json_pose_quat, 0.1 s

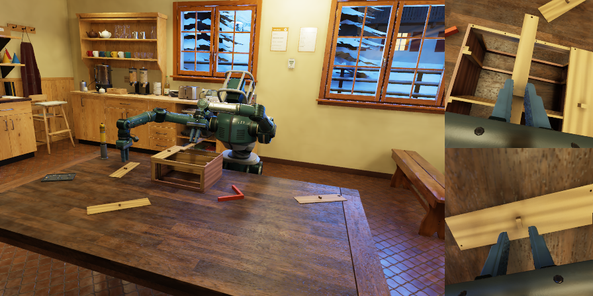R 529 -527 828, 0 0 -100, 99 16 0, 28. L 518 -95 992, 55 -2 -84, -3 -100 0, 17. Base. Camera 1874 503 1369, -92 -29 -27, -32 95 5
{"right": {"position": [0.529, -0.527, 0.828], "rotation": [0.000, 0.647, 0.763, 0.001], "gripper": 0.028}, "left": {"position": [0.518, -0.095, 0.992], "rotation": [0.006, 0.958, -0.016, 0.285], "gripper": 0.017}, "base": [0.000, 0.000, 0.000]}

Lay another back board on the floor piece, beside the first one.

{"right": {"position": [0.530, -0.526, 0.811]}, "left": {"position": [0.517, -0.096, 0.992], "gripper": 0.000}}
